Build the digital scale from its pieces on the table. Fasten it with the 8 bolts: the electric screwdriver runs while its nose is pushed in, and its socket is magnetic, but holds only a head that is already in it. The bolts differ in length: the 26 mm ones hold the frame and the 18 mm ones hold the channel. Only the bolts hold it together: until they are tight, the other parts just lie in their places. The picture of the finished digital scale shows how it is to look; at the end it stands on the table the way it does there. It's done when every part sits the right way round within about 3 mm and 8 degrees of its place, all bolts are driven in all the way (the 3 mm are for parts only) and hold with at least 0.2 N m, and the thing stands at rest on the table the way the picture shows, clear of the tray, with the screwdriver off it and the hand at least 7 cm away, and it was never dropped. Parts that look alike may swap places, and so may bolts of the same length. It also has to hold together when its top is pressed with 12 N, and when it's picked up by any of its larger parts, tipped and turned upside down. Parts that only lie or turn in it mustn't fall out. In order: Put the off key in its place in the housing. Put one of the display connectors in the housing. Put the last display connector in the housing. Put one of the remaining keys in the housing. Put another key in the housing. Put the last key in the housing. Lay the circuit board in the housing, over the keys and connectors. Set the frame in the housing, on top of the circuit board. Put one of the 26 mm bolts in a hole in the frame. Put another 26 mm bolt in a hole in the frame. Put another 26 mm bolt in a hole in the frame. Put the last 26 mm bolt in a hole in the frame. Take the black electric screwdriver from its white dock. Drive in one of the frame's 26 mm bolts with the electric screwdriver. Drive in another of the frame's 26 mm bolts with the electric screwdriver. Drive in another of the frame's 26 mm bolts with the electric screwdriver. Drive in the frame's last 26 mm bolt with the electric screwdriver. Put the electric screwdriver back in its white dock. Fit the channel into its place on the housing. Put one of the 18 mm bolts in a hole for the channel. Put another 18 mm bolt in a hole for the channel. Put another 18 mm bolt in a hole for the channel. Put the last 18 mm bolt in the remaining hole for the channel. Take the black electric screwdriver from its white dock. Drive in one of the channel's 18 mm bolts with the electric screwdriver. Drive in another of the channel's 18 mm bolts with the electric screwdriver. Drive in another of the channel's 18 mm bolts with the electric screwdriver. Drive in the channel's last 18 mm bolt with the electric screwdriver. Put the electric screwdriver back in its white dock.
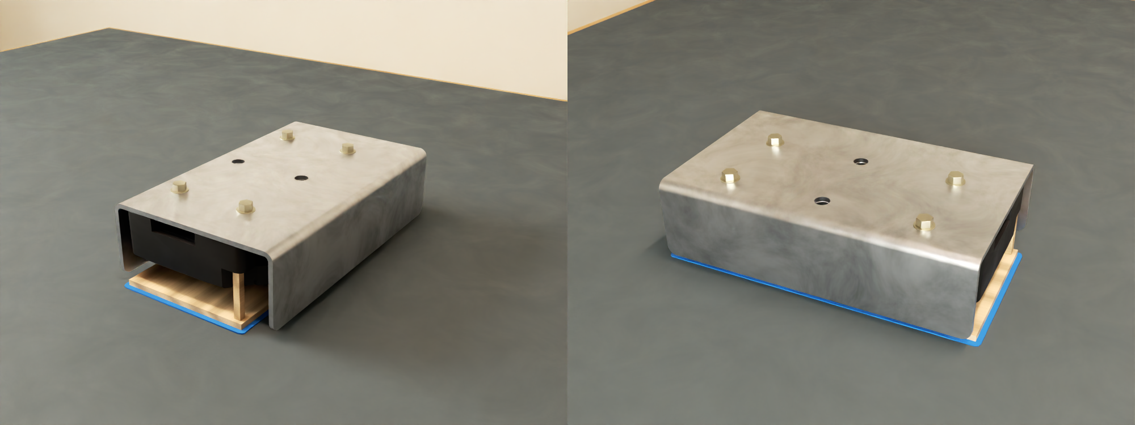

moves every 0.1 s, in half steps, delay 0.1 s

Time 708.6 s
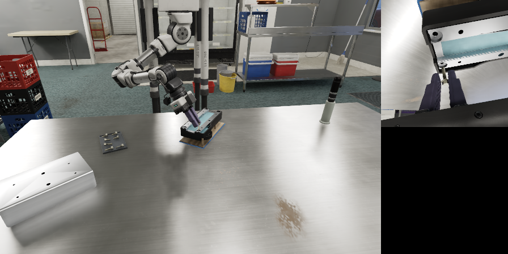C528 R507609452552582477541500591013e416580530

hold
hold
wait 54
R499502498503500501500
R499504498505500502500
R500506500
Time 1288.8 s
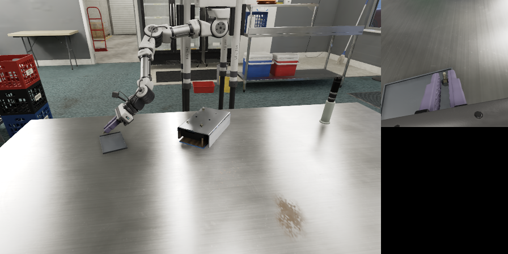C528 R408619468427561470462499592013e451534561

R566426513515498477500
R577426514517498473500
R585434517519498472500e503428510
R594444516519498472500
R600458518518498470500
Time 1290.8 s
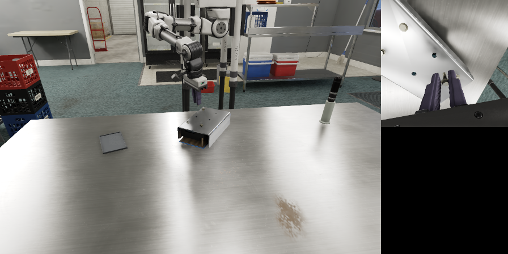C528 R512600488515597517446494584013e455524552

R588534517510498477500
R567530512508498480500
R539526507504498487500e507528487
R517524502
R505518497
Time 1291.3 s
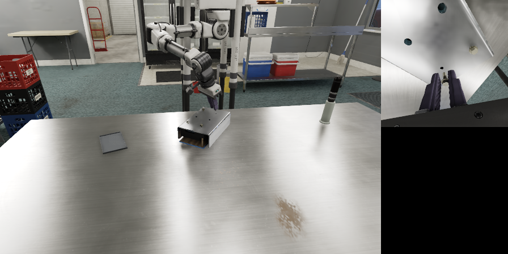C528 R527608491529593523443497582013e458533548

R501510497
hold
hold
R500502500502500499500
hold
hold
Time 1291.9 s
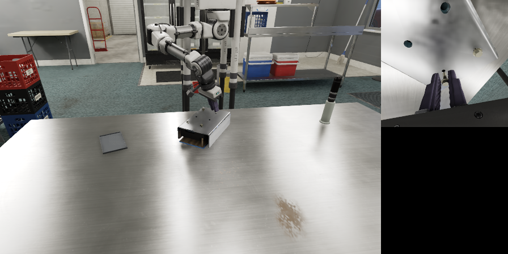C528 R528609491529593524443497582013e458534547

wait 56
R499502498499500503500
R499504498500502504500
hold
hold
R498502501
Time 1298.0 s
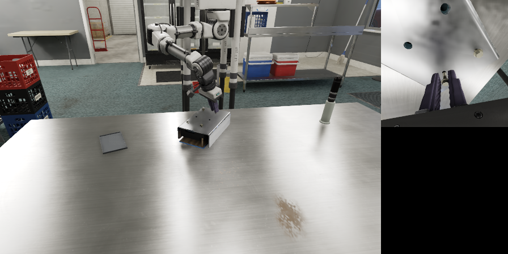C528 R527610491527593524444495583013e458534547

hold
R500502500
R500502500
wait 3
R499502498
hold
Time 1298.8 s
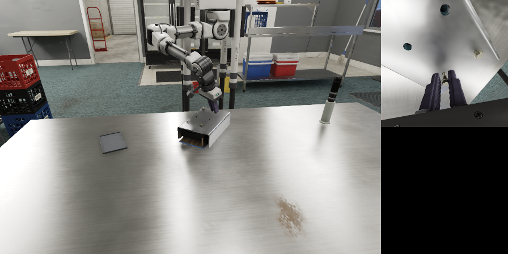C528 R527610490527593523444496583013e458534547

hold
hold
R502500499
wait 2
R500500500
hold
R498500501
hold
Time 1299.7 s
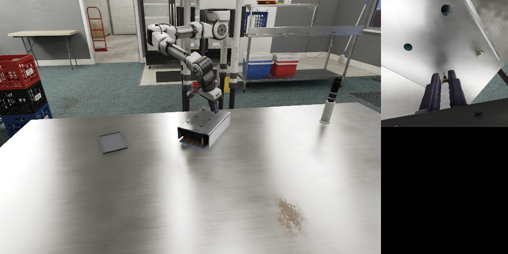C528 R527611490527593524444495583013e458534547

hold
hold
R500502500
R500504500
R500506500
hold
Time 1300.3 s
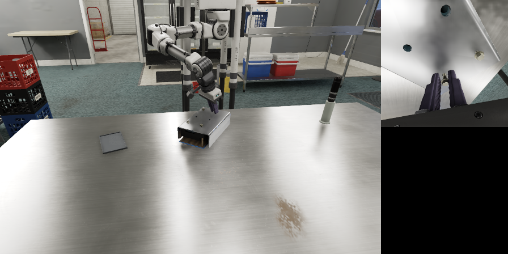C528 R527611490527593524444495583013e458535547

R500504500
R500504500
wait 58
R500500500500500500515
R500500500500500500508
hold
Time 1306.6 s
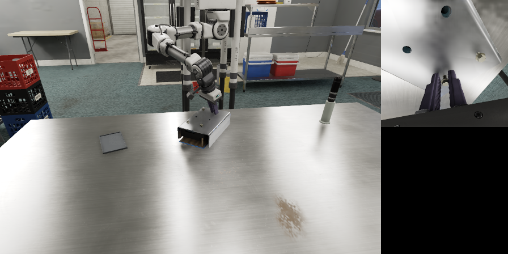C528 R527612490527593524444495583013e458535547

hold
hold
hold
hold
hold
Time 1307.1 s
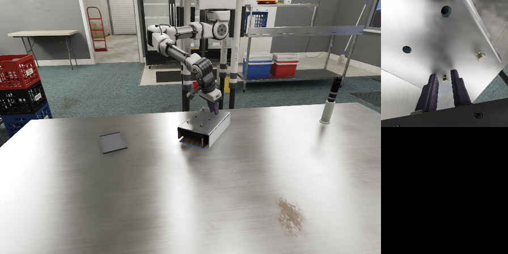C528 R527612490527593524444495583021e458535547

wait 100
R503482501
R504458500
R518434500499502503500e503458496
R537420501498506505526
R551412503497508508500e515440481
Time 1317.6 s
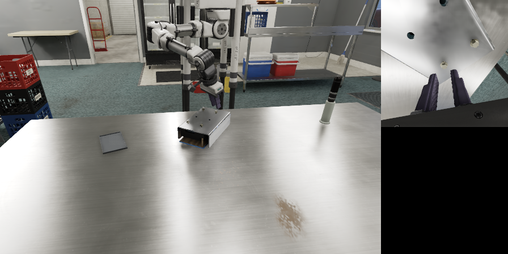C528 R531600490526594522446495584021e459528546

R555412505499510507500
R555406505499510507500e523440479
R556404505498508505500
R564412505498508505500e534438474
R573422505499510507500
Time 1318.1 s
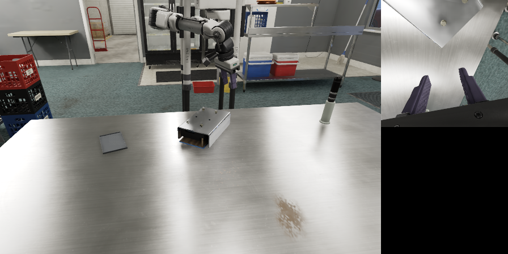C528 R546576492522596519453493588047e465513540

R583432504497512508500
R593440506497510508500e560448455
R600450507497510508500e564472446
R605462506497510506500
R607478507497510506500e577498440
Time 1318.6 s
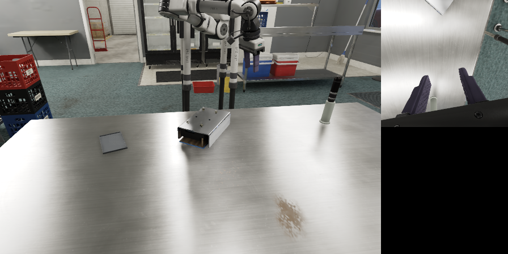C528 R570562494516598515462492592047e481503527

R610488508497510506500e584510436
R611494510497510506500
R611498510497510506500
R609500511497510506500e600504455
R611502510497510506500
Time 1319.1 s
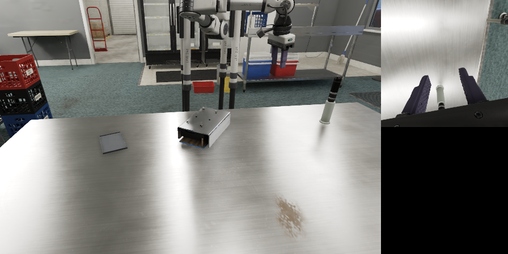C528 R599560496510599511471493596047e505503513

R611502510496510505500
R611500510496510505500
R609502511496510505500
R609506511497510506500e615496492
R609510511496510505500
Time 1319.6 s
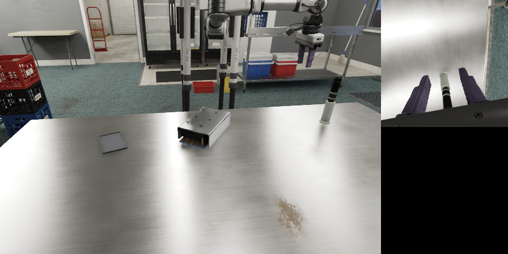C528 R627561499505600507481494598047e535504507

R607512510496510505500e613502509
R605520511496510505500
R607524510494510505500
R604528509494508505500e612518525
R595530509496508505500
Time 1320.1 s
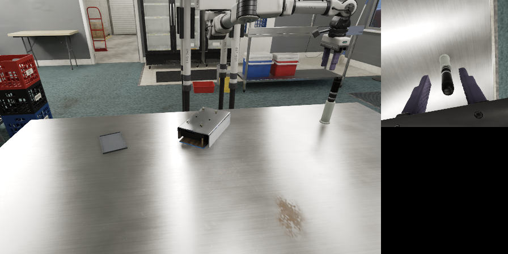C528 R655566502500600503489497599047e565507511

R570532504496506502500
R538538500
R516528496497502499500
hold
hold
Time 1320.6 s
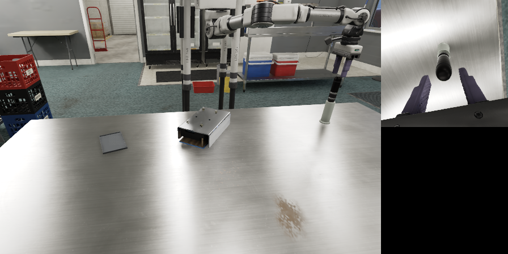C528 R665572502499600501493499600047e577512515

hold
hold
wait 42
R500504500
R500518500
R499536498e502512499
